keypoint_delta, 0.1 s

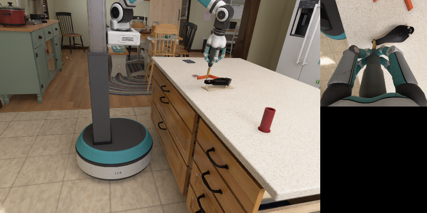R 306 240 1201, -4 96 27, 64 23 -73, 24, tips 0 -20 146, 20 -6 146, 12 16 145, -11 16 146, -18 -6 145. Base. Camera 1184, 3 41 91, 100 -6 0

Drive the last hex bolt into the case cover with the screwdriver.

R500500499510504489491497510t496528481i457510461m479467467r520471475l540511465
